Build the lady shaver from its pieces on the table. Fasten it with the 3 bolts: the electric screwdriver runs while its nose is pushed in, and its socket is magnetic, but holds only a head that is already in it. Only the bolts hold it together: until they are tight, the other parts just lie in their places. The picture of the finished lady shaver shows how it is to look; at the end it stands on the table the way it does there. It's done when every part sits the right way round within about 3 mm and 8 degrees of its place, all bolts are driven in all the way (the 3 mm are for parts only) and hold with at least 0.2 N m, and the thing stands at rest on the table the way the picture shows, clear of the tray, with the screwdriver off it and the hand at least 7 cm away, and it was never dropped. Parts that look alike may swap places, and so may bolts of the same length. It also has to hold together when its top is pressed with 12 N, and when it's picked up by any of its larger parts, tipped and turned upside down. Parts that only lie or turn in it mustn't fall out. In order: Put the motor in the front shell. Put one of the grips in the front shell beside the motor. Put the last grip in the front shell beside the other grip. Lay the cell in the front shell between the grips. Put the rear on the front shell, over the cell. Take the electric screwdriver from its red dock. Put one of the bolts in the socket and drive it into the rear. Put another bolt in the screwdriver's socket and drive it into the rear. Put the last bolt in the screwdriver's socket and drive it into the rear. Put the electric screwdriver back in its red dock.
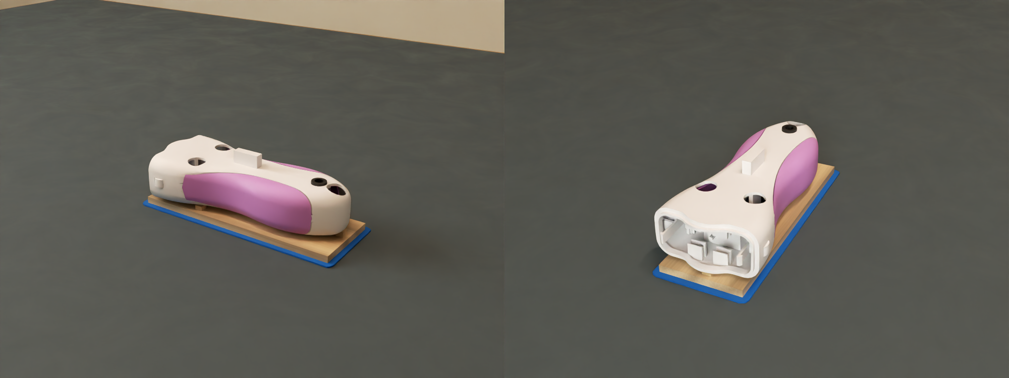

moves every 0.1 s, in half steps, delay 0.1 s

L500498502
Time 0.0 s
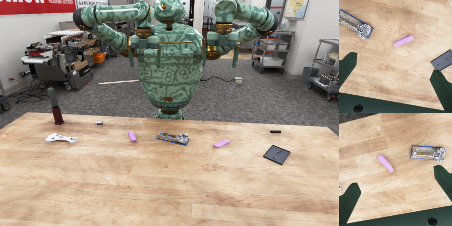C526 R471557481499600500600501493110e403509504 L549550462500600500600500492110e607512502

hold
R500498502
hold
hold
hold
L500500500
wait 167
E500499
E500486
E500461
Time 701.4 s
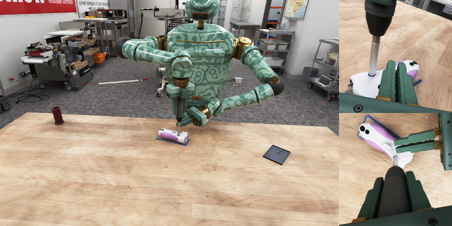C526 R510601453499600500590501544032e449538491 L508621462412523458457500590003e623578485

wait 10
R500498500
hold
R500500502
hold
R500500502
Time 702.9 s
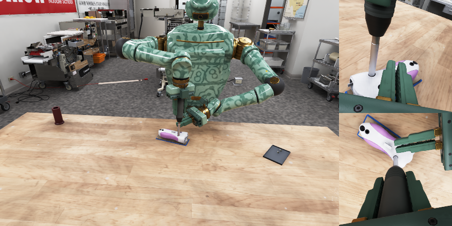C526 R510601453499600500590501544032e449538491 L508621462412523458457500590003e623578485

R500500502
R500502502
hold
hold
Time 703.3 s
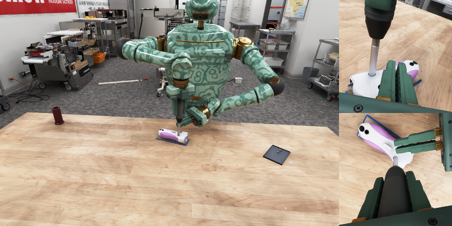C526 R510602453499600500590501544032e449538491 L508621462412523458457500590003e623578485

hold
hold
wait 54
R500498500 L498500500500500500495
R498502500 L496502499
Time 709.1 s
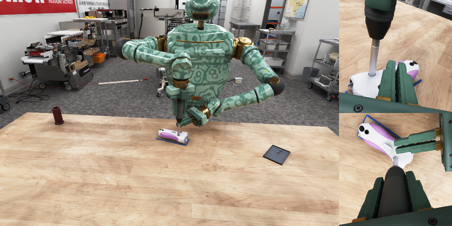C526 R510602453499600500590501544032e449538491 L508621462412523458457500590003e623578485

R498508502 L491502498
R500510502 L489504496
R500514502 L489504496
R500512500 L491504496
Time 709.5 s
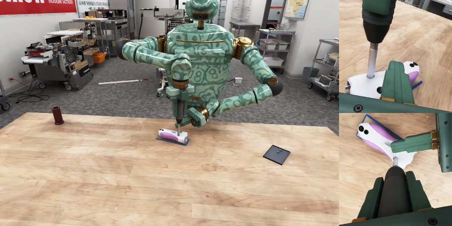C526 R510603453499600500590501544032e449539491 L506622461412523458457500590000e621579484

L491506496
R500508500 L491506494
L491506496
L493508497
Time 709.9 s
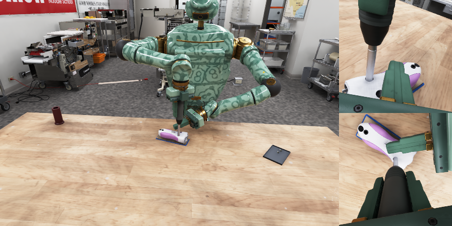C526 R510604453499600500590501544032e449540491 L504623460412523458457500590000e619580484

L496510499
L498508498
R500508502 L500504500
L502502500
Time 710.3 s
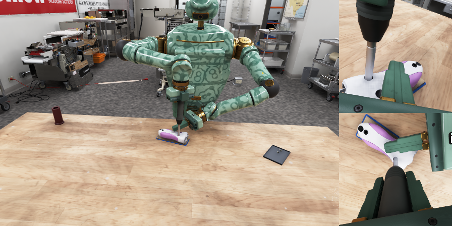C526 R510604453499600500590501544032e449540491 L504625460412523458457500590000e618582485

R500510502
hold
R500508500
hold
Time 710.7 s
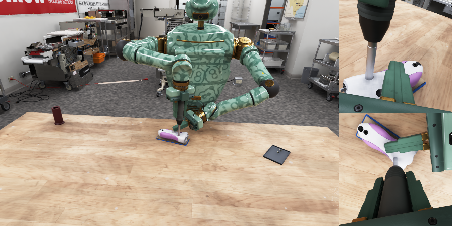C526 R510604453499600500590501544032e449540491 L504625460412523458457500590000e618582485

hold
hold
hold
hold
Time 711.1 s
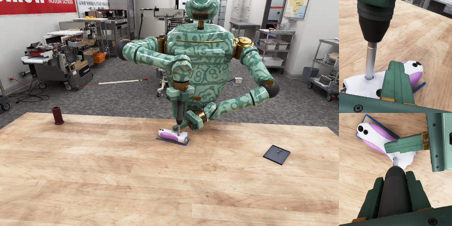C526 R510604453499600500590501544032e449540491 L504625460412523458457500590000e618582485

R500508500
hold
hold
R500508502
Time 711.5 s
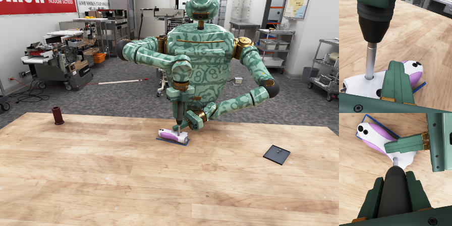C526 R510604453499600500590501544032e449540491 L504625460412523458457500590000e618582485

hold
R498508500
R498508500
hold
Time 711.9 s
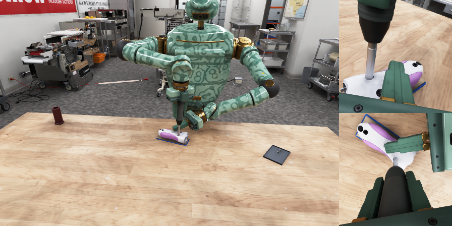C526 R510604453499600500590501544032e449540491 L504625460412523458457500590000e618582485

hold
hold
R500508500
hold
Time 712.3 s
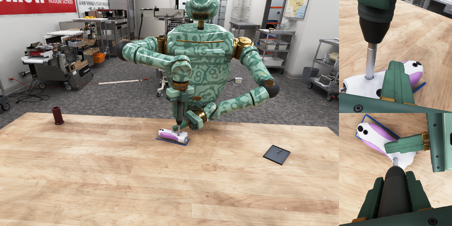C526 R510604453499600500590501544032e449540491 L504625460412523458457500590000e618582485

hold
R500508502
hold
hold
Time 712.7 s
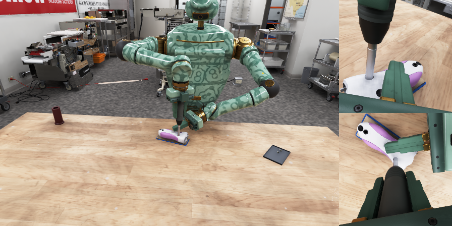C526 R510605453499600500590501544032e449540491 L504625460412523458457500590000e618582485

hold
hold
hold
hold
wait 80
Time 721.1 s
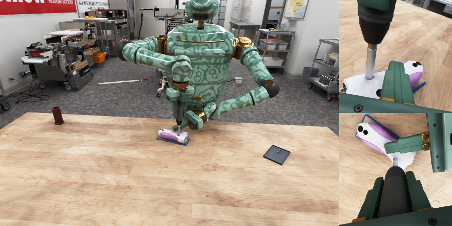C526 R510604453499600500590501544032e449540491 L504625460412523458457500590000e618582485

hold
hold
hold
hold
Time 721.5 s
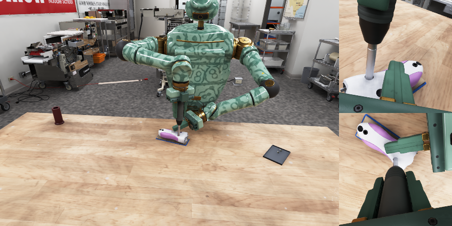C526 R510604453499600500590501544032e449540491 L504625460412523458457500590000e618582485

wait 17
R498498500
R498484500
R500474500
R500464502 L500500502
R500462502 L511490506
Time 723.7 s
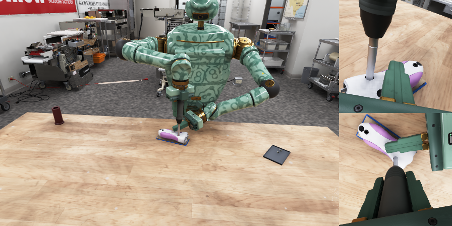C526 R510602453499600500590500544032e449539491 L504625459412523458457500590000e618582485

R498462502 L524478509500496498514e519474494
R505450503 L542468507500480498510
R511438506 L562466501502462498500
R526440509 L578476490503448495500
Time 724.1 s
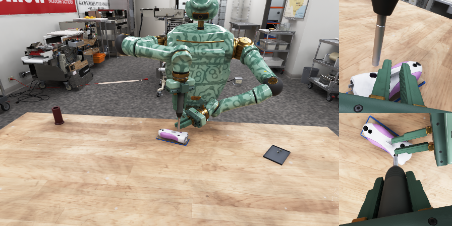C526 R510593453499600500590501544032e449533492 L509621461415524453451500587014e622578484

R537450511 L590490479504442491500
R532474507 L594500472505438487500
R517498505 L596504471509438486500e511538524
L597506473513440483500
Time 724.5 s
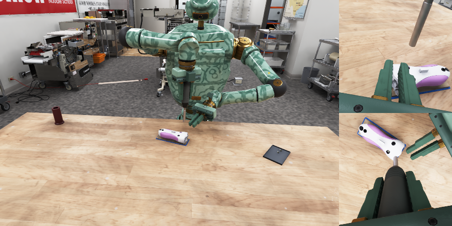C526 R516584455499600500590501544032e454526492 L527618457442530424421502561010e628583489

L601508474517440482500
L603508476523442481500
L604506478526444480500
L604506480530448479500e498524519
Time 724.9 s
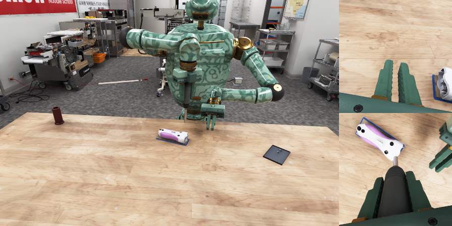C526 R517585455499600500590501544032e454527491 L548619451482545413403508524010e630590494

L602508480537452480500
R500498502 L605510482541454483500
L603512486546458486500
L602510489551464489500
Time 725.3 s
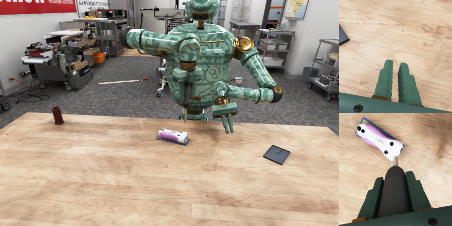C526 R517585455499600500590501544032e454527491 L570621447518567428402519494010e631594498

L600510491554470493500e526466488
L600508491555476499500e544438478
L598506489556482504500e551426479
L594504490555488511500
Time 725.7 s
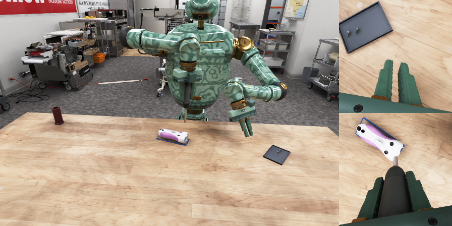C526 R517585455499600500590501544032e454527491 L591623445534586463406529482010e636588497

L590502491555492517500
L588502492552498524500
L584504490549504528500
L575508488544510534500
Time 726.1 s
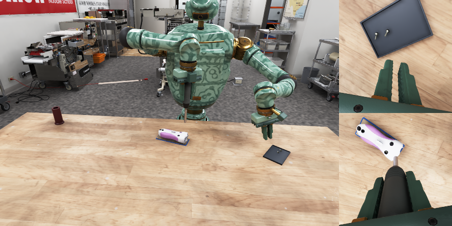C526 R517585455499600500590501544032e454527491 L610625442524597502404524489010e644579496

L561514489537514537500
L536522494522510528500
L510528500509506512500
L498522502503502503500
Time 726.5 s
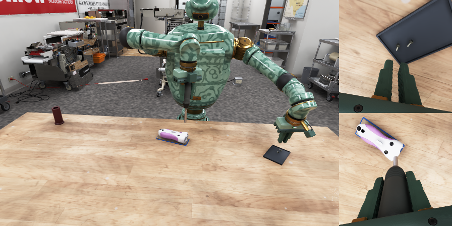C526 R517585455499600500590501544032e454527491 L623628440501596528400501500010e643578494

hold
hold
hold
hold
hold
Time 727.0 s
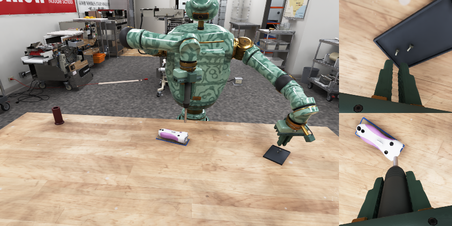C526 R517585455499600500590501544032e454527491 L623631440500596529400500501010e641579494

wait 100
L500502502
L500514502
L503522503
L503522503
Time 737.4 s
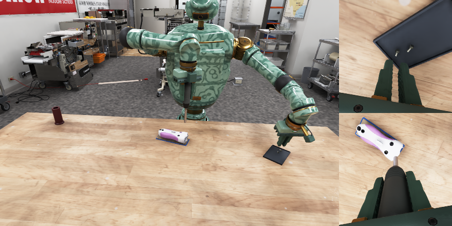C526 R517585455499600500590501544032e454527491 L623632440500596529400500501010e641580494

L500516502
L498510500
L498506500
L500506502
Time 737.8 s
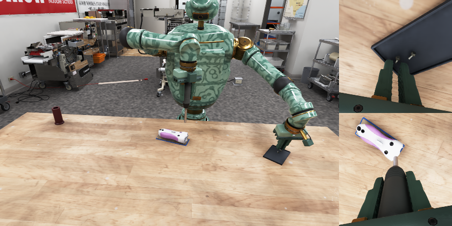C526 R517585455499600500590501544032e454527491 L623636440500596529400500501010e640582495

L500504502
hold
L500500502500500500497
L500500502
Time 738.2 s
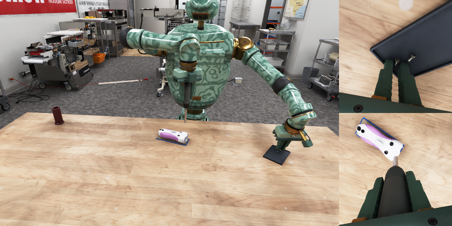C526 R517585455499600500590501544032e454527491 L623637440500596529400500501010e640583495

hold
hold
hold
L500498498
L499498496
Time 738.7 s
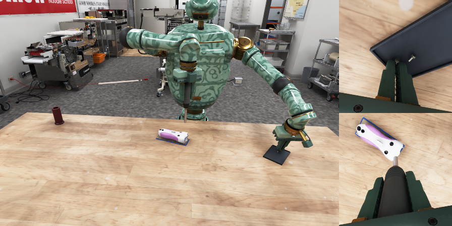C526 R517585455499600500590501544032e454527491 L623637441500596529400500501004e640583495

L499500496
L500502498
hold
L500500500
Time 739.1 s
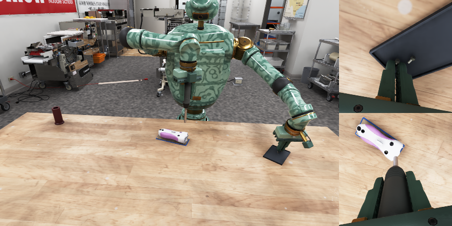C526 R517585455499600500590501544032e454527491 L623637440500596529400500501004e639582494

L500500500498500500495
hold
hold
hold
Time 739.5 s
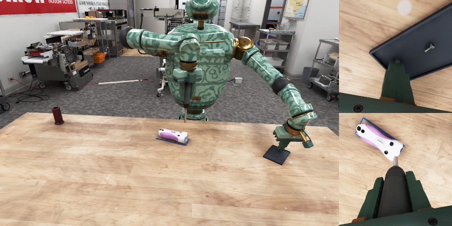C526 R517585455499600500590501544032e454527491 L623637439500596528400500501000e639583494

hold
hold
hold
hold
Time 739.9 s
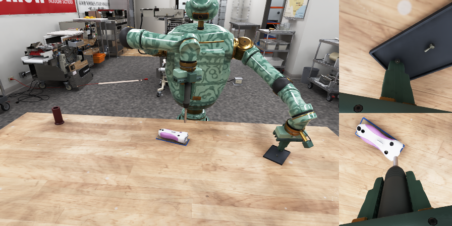C526 R517585455499600500590501544032e454527491 L623637439500596528400500501000e639583494

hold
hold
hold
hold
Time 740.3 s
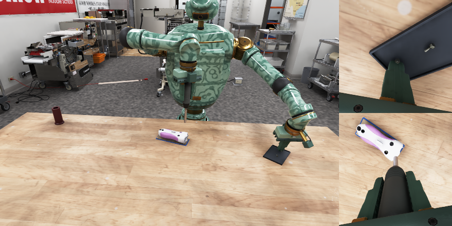C526 R517585455499600500590501544032e454527491 L623637439500596528400500501000e639583494

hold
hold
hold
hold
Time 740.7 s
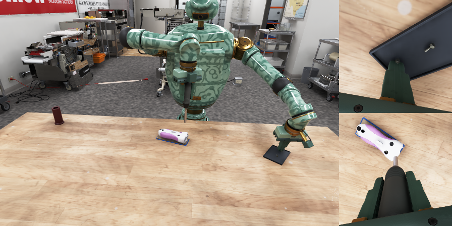C526 R517585455499600500590501544032e454527491 L623637439500596528400500501000e639583494

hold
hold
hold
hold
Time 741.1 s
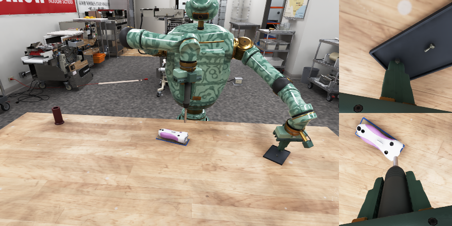C526 R517585455499600500590501544032e454527491 L623637439500596528400500501000e639583494

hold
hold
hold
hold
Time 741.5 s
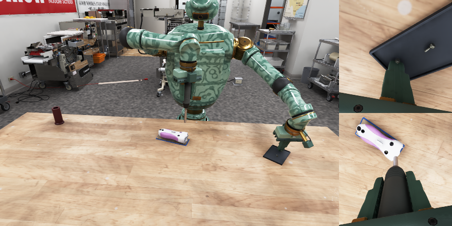C526 R517585455499600500590501544032e454527491 L623637439500596528400500501000e639583494

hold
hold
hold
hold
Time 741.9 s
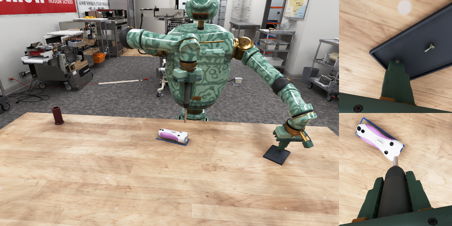C526 R517585455499600500590501544032e454527491 L623637439500596528400500501000e639583494

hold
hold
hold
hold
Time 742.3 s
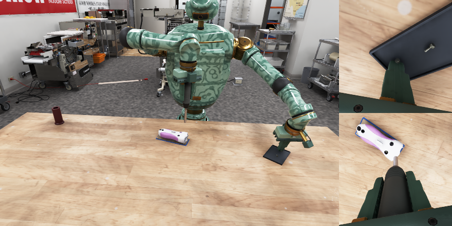C526 R517585455499600500590501544032e454527491 L623637439500596528400500501000e639583494

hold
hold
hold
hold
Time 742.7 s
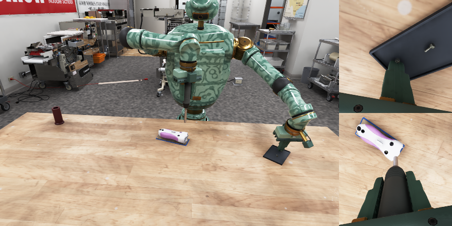C526 R517585455499600500590501544032e454527491 L623637439500596528400500501000e639583494

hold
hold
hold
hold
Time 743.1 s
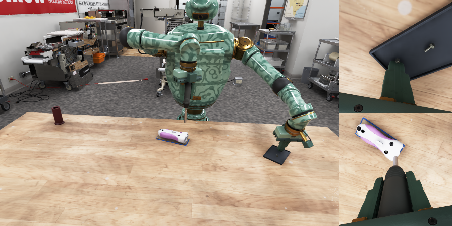C526 R517585455499600500590501544032e454527491 L623637439500596528400500501000e639583494

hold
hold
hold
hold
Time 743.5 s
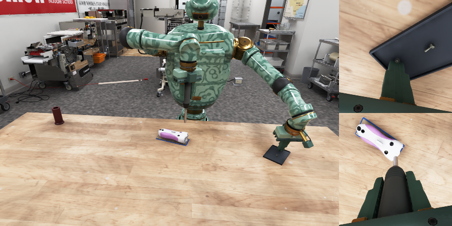C526 R517585455499600500590501544032e454527491 L623637439500596528400500501000e639583494

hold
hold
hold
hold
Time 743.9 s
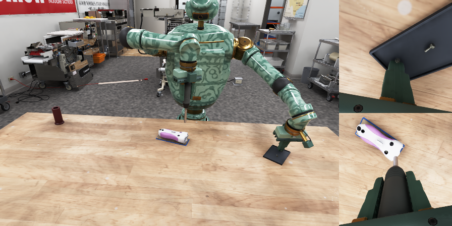C526 R517585455499600500590501544032e454527491 L623637439500596528400500501000e639583494

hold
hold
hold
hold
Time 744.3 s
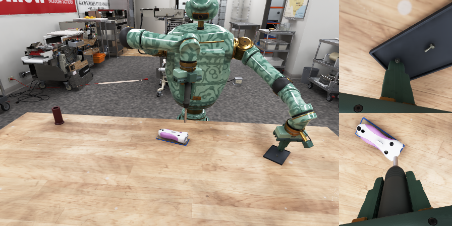C526 R517585455499600500590501544032e454527491 L623637439500596528400500501000e639583494

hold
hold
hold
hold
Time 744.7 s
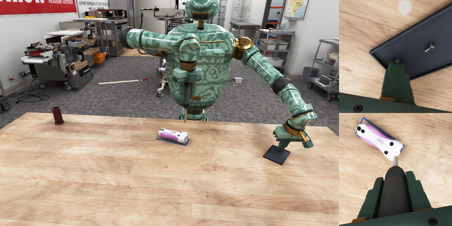C526 R517585455499600500590501544032e454527491 L623637439500596528400500501000e639583494

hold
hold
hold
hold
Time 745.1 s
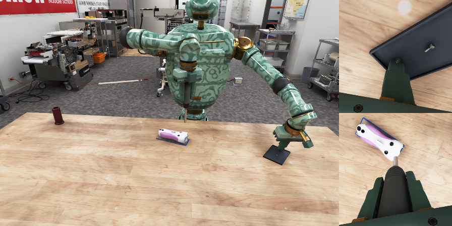C526 R517585455499600500590501544032e454527491 L623637439500596528400500501000e639583494

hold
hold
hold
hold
